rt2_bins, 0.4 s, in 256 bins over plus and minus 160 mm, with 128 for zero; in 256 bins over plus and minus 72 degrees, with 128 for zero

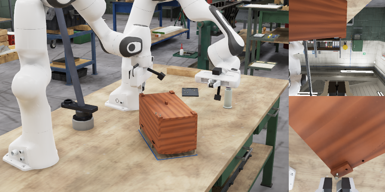R 265 91 202, 0 0 -100, 16 -99 0, 13. L 546 225 221, -3 -99 -15, 100 -3 0, 2. Camera 1131 -1455 757, -46 83 -32, 88 48 -1

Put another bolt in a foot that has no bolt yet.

0 128 128 123 128 128 143 213 128 128 128 128 128 128 254
